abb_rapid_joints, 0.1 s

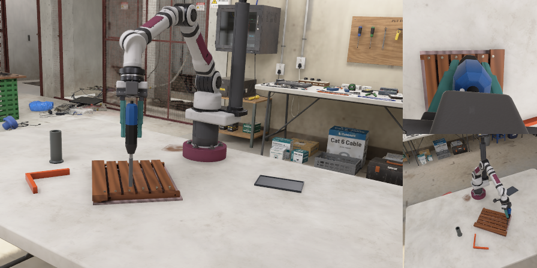R joints -6 35 79 -5 63 -59, 510 91 195, 20 18 -96, 67 -74 0, 31. Camera 1323 849 468, -81 -53 -24, -56 83 5
MoveAbsJ [-5.8,35.1,79.4,-5.4,62.7,-59.2], vmax, fine, tool0;
g_MoveTo 31.0;

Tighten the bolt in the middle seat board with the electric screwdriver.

MoveAbsJ [-7.6,32.4,83.4,-5.3,60.7,-55.0], vmax, fine, tool0;
g_MoveTo 21.0;
